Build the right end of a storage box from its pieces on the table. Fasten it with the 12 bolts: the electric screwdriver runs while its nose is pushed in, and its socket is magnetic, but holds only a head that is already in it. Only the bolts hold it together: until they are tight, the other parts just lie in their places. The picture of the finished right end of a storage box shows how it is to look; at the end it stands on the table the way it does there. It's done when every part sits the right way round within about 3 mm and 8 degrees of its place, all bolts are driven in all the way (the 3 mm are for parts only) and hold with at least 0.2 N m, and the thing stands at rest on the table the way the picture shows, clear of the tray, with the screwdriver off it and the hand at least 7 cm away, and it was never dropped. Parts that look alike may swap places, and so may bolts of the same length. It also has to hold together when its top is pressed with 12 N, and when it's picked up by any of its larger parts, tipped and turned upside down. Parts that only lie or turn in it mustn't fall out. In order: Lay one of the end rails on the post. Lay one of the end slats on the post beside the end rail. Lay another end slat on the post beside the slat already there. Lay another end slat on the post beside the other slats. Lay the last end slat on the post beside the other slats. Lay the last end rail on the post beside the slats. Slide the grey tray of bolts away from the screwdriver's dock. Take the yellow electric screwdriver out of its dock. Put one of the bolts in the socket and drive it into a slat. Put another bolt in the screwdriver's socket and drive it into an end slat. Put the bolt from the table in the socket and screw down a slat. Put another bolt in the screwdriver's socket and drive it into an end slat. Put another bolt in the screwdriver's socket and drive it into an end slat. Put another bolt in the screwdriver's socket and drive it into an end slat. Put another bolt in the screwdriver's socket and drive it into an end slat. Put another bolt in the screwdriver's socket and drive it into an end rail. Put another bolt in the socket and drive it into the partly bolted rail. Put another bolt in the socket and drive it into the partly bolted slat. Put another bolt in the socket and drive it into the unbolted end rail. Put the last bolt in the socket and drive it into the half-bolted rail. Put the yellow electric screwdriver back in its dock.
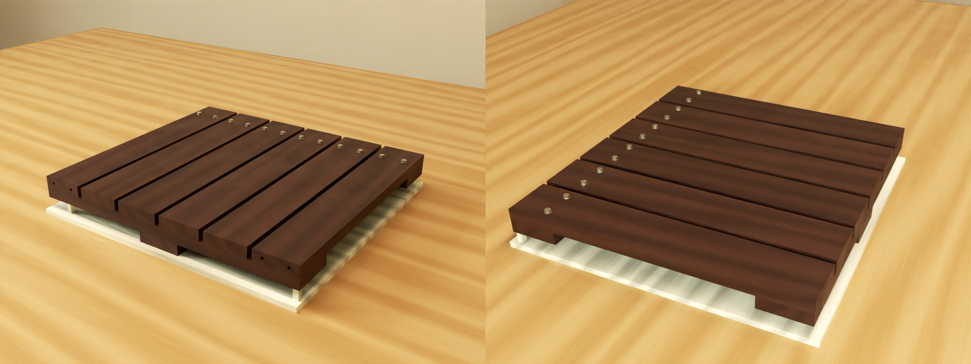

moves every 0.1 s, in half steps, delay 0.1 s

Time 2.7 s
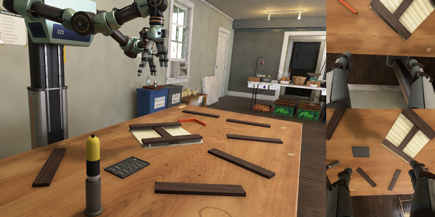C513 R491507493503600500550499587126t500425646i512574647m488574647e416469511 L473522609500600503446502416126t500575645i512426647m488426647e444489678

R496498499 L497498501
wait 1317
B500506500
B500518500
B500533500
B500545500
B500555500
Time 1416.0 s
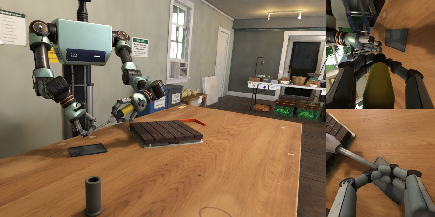C513 R429582486553585503464526410000t500496629i512503630m488503630e351545549 L458566499426545450546588512023t500521645i512480646m488480646e455530597

hold
hold
hold
hold
hold
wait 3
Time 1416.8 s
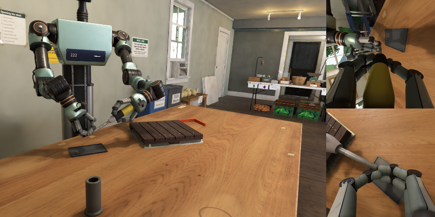C513 R429583486552585503464526410000t500496629i512503630m488503630e352545549 L458566499426545450546588512023t500521645i512480646m488480646e455530597

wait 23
R501500503t500502498i500498499m500498499
Rt500497499i500503499m500503499
Rt500491501i500508500m500508500
Rt500490501i500510501m500510501
R499496502t500492501i500509501m500508501
Rt500495500i500505500
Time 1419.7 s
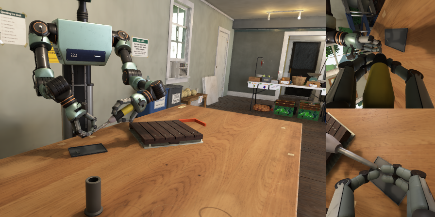C513 R429583486552585503464526410008t500487630i512512631m488512631e352545549 L458566499426546450546588512023t500521645i512480646m488480646e455530597

Ri500502500
Rt500499500
hold
Rt500501500
R499496502
R496494502
R492486502 L502494504
R484478502500498500500 L507490504502500497500
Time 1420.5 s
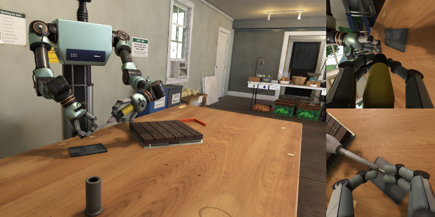C513 R429582486552585503464526410011t500486629i512514631m488513631e351545549 L458566499426546450546588512023t500521645i512480646m488480646e455530597

R478474500496492502500 L521480512508498491500
R478476497488482504500 L542466520516496484500
R482486495477464509500t500501500i500499500m500499500 L562456529522494478500
R487498494468446512500t500505498i500496498m500496498 L578450535528494473500
R491508492461434515500t500509495i500492496m500492496 L584454539530492469500
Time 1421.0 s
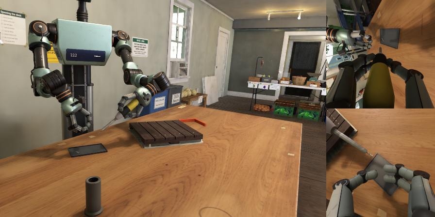C513 R424578485549587503476516404010t500486629i512514631m488513631e350544547 L466560503433558454555581522023t500521645i512480646m488480646e457529598

R491512492460426517500t500511493i500491495m500491495 L588460542529492467500
R493514493462424518500t500508496i500493497m500493497 L584468539529490467500
R492514494466426518500t500495504i500503503m500504503 L581472537528490468500
R492516494469424518500m500505504 L578480538527490470500
R491516492472422517500 L573488539524490471500
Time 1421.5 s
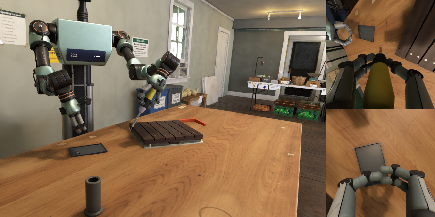C513 R421582482534594500540485409000t500495625i512506627m488506627e356541545 L489551513457585468571553545023t500521645i512480646m488480646e465522595

R489516491475418519500 L558500532519492474500
R489514491477416521500 L536514519514496483500
R492512490479416520500 L513520506508498491500
R492512490482414519500 L499516502
R491512492487414520500 L494506501
